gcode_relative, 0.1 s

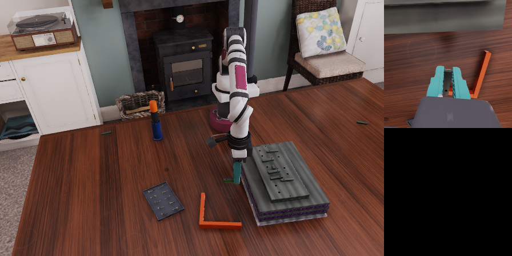R 470 -141 888, 0 -1 -100, 97 -25 1, 11. Camera 1127 -416 1604, -79 17 -59, 25 97 -5

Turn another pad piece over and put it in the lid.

G91 G1 X0.7 Y21.4 Z8.2 A-0.1 B0.0 C0.9 S9.0
